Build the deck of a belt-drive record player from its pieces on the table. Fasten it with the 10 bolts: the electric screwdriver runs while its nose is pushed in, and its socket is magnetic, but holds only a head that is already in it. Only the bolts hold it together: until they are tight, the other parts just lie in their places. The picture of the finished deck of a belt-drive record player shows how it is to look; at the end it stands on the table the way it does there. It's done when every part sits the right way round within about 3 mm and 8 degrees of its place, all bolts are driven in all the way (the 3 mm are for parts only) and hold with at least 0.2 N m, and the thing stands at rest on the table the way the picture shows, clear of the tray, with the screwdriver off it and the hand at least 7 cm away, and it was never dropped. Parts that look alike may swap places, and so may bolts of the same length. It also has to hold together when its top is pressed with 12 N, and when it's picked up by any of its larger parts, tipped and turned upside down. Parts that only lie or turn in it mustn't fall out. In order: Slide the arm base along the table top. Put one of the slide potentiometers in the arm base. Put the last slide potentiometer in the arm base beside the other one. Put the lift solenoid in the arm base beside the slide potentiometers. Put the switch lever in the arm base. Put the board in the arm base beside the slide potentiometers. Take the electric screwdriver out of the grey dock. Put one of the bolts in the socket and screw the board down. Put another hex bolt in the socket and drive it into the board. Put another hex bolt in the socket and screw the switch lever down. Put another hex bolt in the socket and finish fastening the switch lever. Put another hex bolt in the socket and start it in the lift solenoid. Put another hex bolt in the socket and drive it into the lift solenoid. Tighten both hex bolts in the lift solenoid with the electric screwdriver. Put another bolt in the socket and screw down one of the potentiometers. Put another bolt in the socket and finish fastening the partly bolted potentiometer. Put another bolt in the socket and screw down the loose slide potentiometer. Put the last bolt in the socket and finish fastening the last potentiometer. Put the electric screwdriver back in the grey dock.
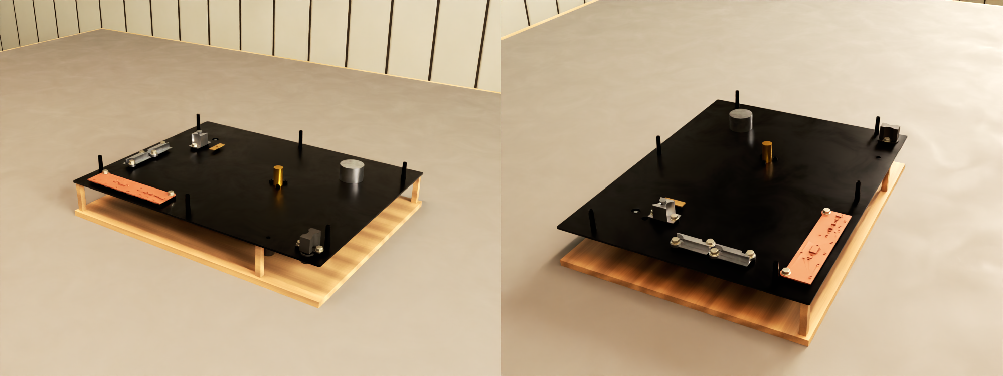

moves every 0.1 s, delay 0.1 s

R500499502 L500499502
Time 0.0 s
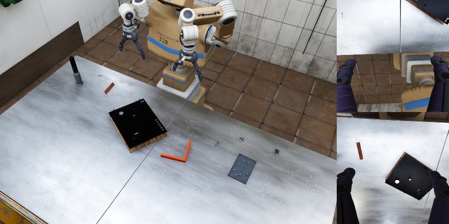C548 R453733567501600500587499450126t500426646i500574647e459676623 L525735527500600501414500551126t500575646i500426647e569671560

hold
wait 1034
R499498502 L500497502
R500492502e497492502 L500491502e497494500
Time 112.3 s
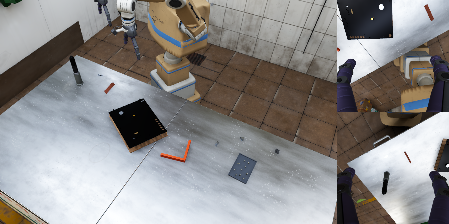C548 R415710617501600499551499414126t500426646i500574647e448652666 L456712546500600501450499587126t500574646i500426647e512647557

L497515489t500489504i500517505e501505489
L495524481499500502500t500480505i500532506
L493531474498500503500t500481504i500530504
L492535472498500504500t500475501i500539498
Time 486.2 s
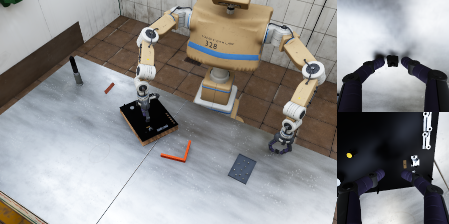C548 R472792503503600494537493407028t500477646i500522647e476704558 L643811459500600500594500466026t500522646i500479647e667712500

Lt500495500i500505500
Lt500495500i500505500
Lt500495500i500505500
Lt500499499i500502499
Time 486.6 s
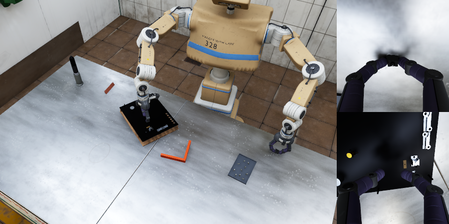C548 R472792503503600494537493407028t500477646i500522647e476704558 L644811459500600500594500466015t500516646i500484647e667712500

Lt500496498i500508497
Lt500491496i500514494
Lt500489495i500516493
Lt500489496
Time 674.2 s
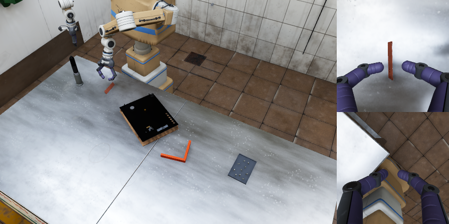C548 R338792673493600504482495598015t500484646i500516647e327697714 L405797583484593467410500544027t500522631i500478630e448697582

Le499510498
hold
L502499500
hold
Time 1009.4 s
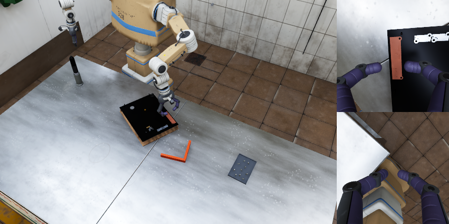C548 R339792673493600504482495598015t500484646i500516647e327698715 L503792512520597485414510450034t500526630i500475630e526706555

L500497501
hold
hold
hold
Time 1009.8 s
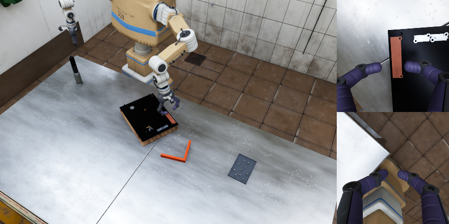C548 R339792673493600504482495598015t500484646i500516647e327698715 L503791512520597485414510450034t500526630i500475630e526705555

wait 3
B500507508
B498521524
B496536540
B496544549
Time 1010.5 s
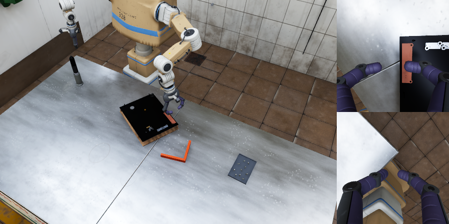C548 R345792661494600503476495597015t500484646i500516647e332697701 L520791511522597486417511445034t500526630i500475630e540706555

B496545550
B496537542
B498521524
hold
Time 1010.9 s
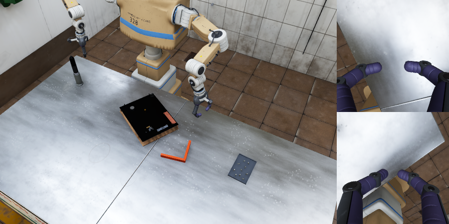C548 R362791639492600503465494593015t500484646i500516647e342698679 L553792510522597489424510436034t500526630i500475630e566705557

hold
hold
hold
hold
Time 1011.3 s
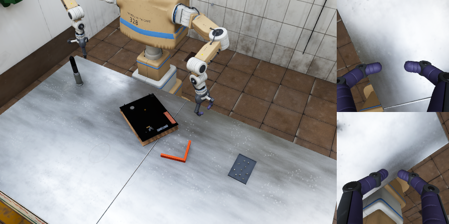C548 R361792639493600503464495593015t500484646i500516647e342698678 L552791511523597489424510435034t500526630i500475630e566705557

hold
hold
hold
hold
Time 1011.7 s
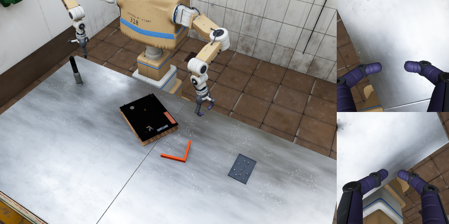C548 R361792639493600503464495593015t500484646i500516647e342698678 L552791510523597489424510435034t500526630i500475630e566705557

hold
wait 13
Rt500499500i500501500
R500497498499506500500
R501494495499515500500t500496500i500504500
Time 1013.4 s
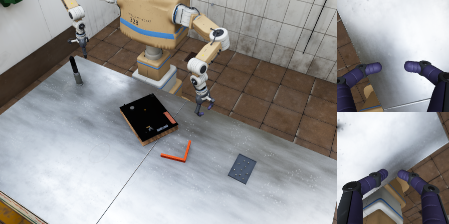C548 R361792639493600503468495594017t500483646i500516647e342698678 L552791510523597489424510435034t500526630i500475630e566705557

R502491490498526500500
R503489486497535499500t500496500i500504500
R502487485497540499500t500496500i500505500
R501486484497542499500e507487488
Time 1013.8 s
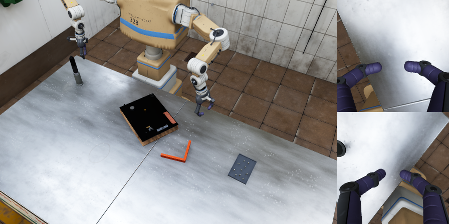C548 R362787634495600502514498599026t500478646i500521647e343696675 L552791510523597489424510435034t500526630i500475630e566705557

R501486484497544499500t500494500i500506500
R501485483497544499500t500496500i500504500e507488488
R502486483498543499500t500494500i500506500
R502486482498544499500i500504500e509489486
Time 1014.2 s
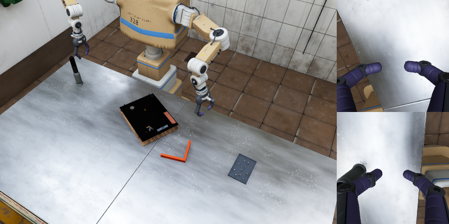C548 R363782627497600501571501571038t500472646i500527647e346691670 L552791510523597489424510435034t500526630i500475630e566705557

R501487483498544499500t500493500i500507500
R501486483498543499500t500497500i500504500e508492488
R501487482498544499500t500494500i500507500
R501487482498544499500t500497500i500504500e510491487
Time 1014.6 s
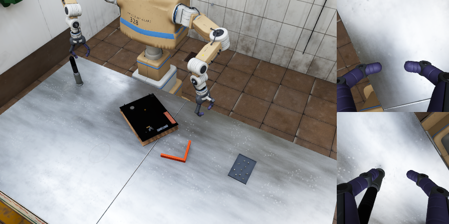C548 R364776619499600500599501513050t500466646i500533647e349687665 L552791510523597489424510435034t500526630i500475630e566705557

R502488484498541498500t500493500i500507500
R502488485498538499500t500497500i500503500e508495489
R501491489499530499500t500495500i500505500
R500494493499521499500
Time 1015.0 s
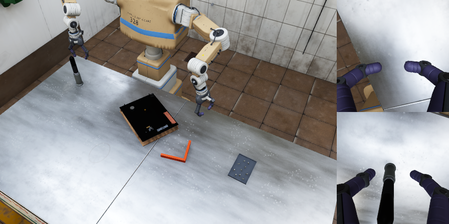C548 R365772612500600498592499460061t500461646i500538647e353685661 L552791510523597489424510435034t500526630i500475630e566705557

R500497497500511499500
R500498500
hold
hold
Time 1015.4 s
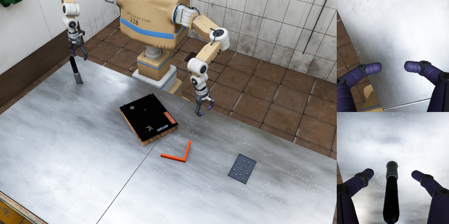C548 R366772610501600498587499451065t500459646i500541647e353685660 L552791510523597489424510435034t500526630i500475630e566705557

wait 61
R500499501t500501500i500499500
R497500496t500505500i500493499
R494502490t500510499i500486498
R490506484t500519497i500473494
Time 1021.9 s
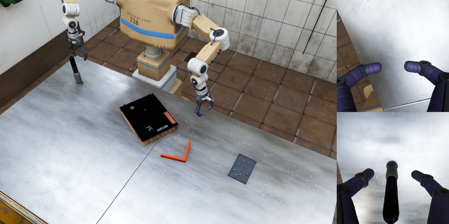C548 R365772609501600498587499451059t500462646i500537646e354686658 L552791510523597489424510435034t500526630i500475630e566705557

R488508481t500521495i500472492
R488508481t500496501i500507502
R489508482t500490503i500516505
R492510487
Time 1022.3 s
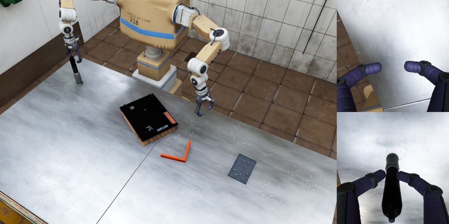C548 R360775601501600499587498451030t500474644i500521644e357689651 L552791510523597489424510435034t500526630i500475630e566705557

R495512492t500498501i500505501
R497511496
R498509499
R499505501
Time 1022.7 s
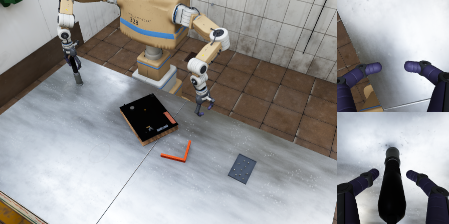C548 R358780597501600499587499451046t500468646i500531646e358692648 L552791510523597489424510435034t500526630i500475630e566705557

hold
hold
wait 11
R500499501
hold
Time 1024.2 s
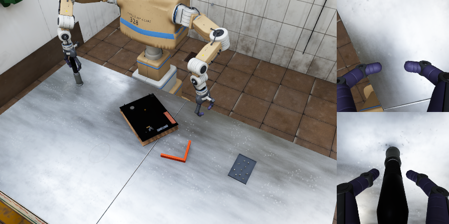C548 R358781597501600498587499451046t500468646i500531646e358693648 L552791510523597489424510435034t500526630i500475630e566705557

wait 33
R500499502
R500499503
hold
R500500503
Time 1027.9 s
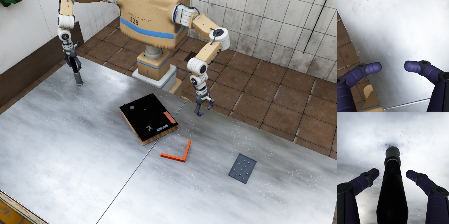C548 R358782597501600498587499451046t500468646i500531646e358693648 L552791510523597489424510435034t500526630i500475630e566705557

R500502502
R500502502
R499501501
R499501501
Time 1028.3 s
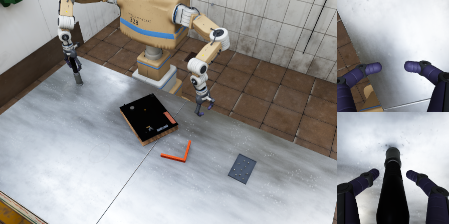C548 R358783597501600498587499451046t500468646i500531646e358693648 L552791510523597489424510435034t500526630i500475630e566705557

R500501502
R500499502
hold
hold
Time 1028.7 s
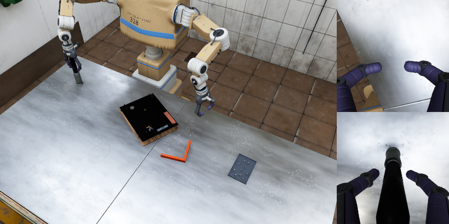C548 R358783597501600498587499451046t500468646i500531646e358693648 L552791510523597489424510435034t500526630i500475630e566705557

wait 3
Rt500504500i500497500
Rt500505500i500495500
R501500502t500505500
Rt500505500i500495500
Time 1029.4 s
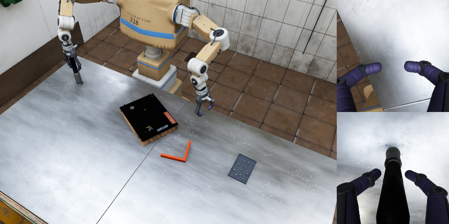C548 R358783597501600498587499451037t500473646i500527646e358693648 L552791510523597489424510435034t500526630i500475630e566705557

Rt500505500i500495500
Rt500505500i500495500
Rt500505500i500495500
Rt500501500i500495500
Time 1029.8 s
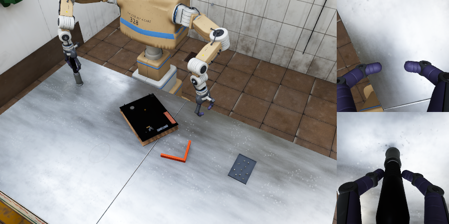C548 R358783597501600498587499451027t500478646i500522646e358693648 L552791510523597489424510435034t500526630i500475630e566705557

Rt500501500i500499500
Rt500510496i500487495
Rt500522491i500471487
Rt500530484i500459476
Rt500529485i500460477
Rt500529485
Rt500529486
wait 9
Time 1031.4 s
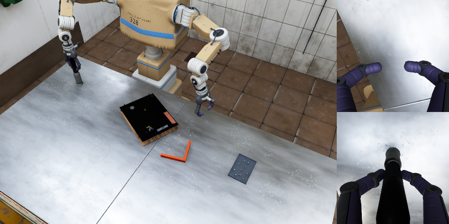C548 R358783597501600498587499451023t500479645i500520646e358693648 L552791510523597489424510435034t500526630i500475630e566705557

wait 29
Rt500526488i500463480
Rt500512495i500482493
Rt500499500i500501500
Rt500498500i500502500
Rt500496500i500504500
Rt500495500i500506500
Rt500495500
Rt500497500
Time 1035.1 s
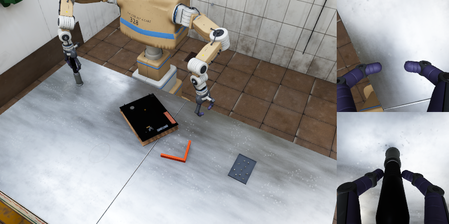C548 R358783597501600498587499451034t500474646i500525646e358693648 L552791510523597489424510435034t500526630i500475630e566705557

Rt500499500
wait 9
R500498502
R500497502
hold
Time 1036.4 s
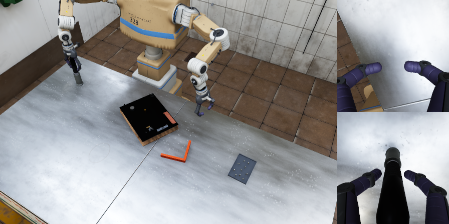C548 R358782597501600498587499451038t500472646i500527646e358693648 L552791510523597489424510435034t500526630i500475630e566705557

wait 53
R499499501
R499500501
R500501501
R501502501
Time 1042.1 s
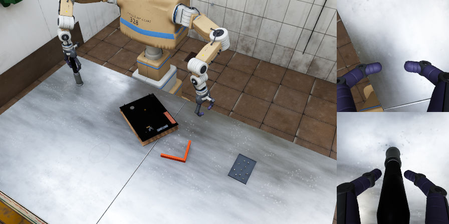C548 R358783597501600498587499451038t500472646i500527646e358693648 L552791510523597489424510435034t500526630i500475630e566705557

hold
R500498502
hold
hold
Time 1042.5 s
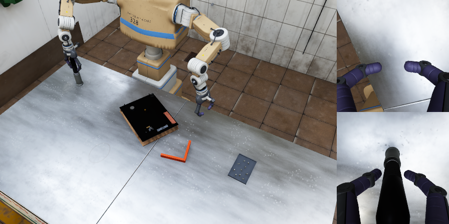C548 R358783597501600498587499451038t500472646i500527646e358693648 L552791510523597489424510435034t500526630i500475630e566705557

hold
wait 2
Rt500504500i500496500
hold
R500500502t500504500i500496500
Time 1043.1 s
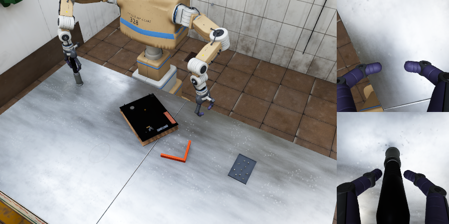C548 R358783597501600498587499451033t500475646i500525646e358693648 L552791510523597489424510435034t500526630i500475630e566705557

Rt500504500i500496500
Rt500504500i500496500
Rt500499500i500496500
Rt500501500i500500501
Rt500510497i500487496
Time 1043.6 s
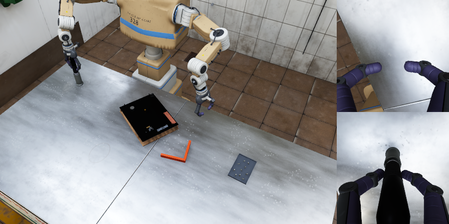C548 R358783597501600498587499451028t500477646i500521647e358693648 L552791510523597489424510435034t500526630i500475630e566705557

Rt500521492i500471487
Rt500529486i500459476
hold
Rt500529485i500460476
Rt500529486
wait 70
R500498501
R500491501
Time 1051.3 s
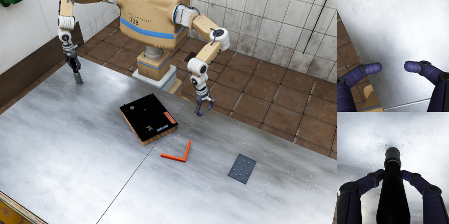C548 R358783597501600498587499451022t500480645i500519646e358693648 L552791510523597489424510435034t500526630i500475630e566705557

R500483502
R500476503
R500471503
R501468502
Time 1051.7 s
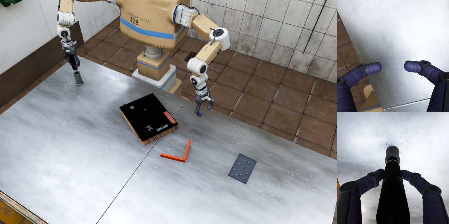C548 R358774597501600498587498451022t500480645i500519646e359689649 L552791510523597489424510435034t500526630i500475630e566705557

R501467501e511478500
R501468501
R500469502500500499500
R500475502e510487499
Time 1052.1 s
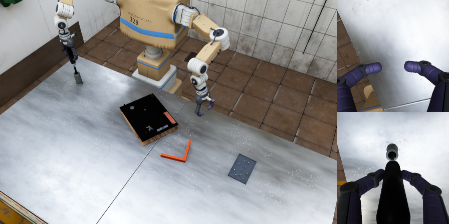C548 R358761597501600498587498451022t500480645i500519646e362680651 L552791510523597489424510435034t500526630i500475630e566705557

R499481502
R500489502
R500495502
hold
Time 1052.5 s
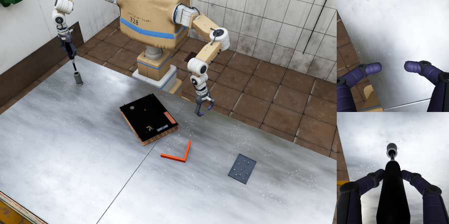C548 R358756597502600498587498451022t500480645i500519646e364677651 L552791510523597489424510435034t500526630i500475630e566705557

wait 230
R500498502
R500491502
R500483502e511489498
R500480502
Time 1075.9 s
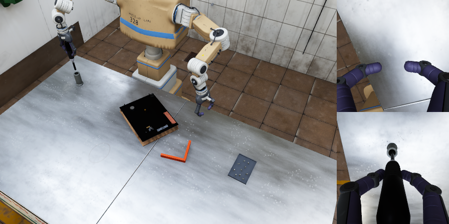C548 R358753597502600498587498451022t500480645i500519646e365675651 L552791510523597489424510435034t500526630i500475630e566705557

R500481502
R499488502e509494498
hold
R500498502
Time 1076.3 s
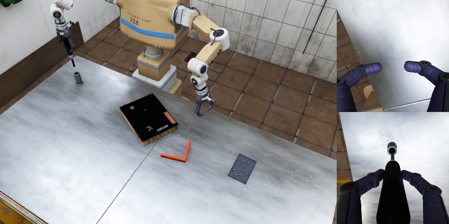C548 R358748597502600498587498451022t500480645i500519646e368672651 L552791510523597489424510435034t500526630i500475630e566705557

hold
hold
hold
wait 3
B500503500
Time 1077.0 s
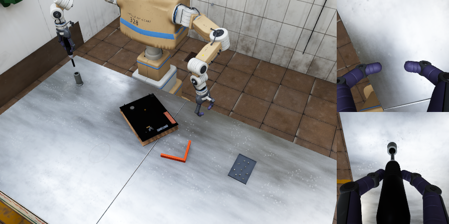C548 R358748597502600498587498451022t500480645i500519646e369671651 L552791510523597489424510435034t500526630i500475630e566705557

B500509499
B499516499
B499523499
B499530498
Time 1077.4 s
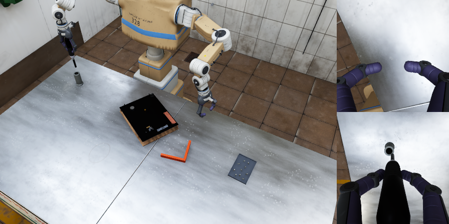C548 R363748594502600498587497451022t500480645i500519646e374671648 L557791507523597489424510436034t500526630i500475630e572705554

B498536498
B498542498
B498547497
B498553497
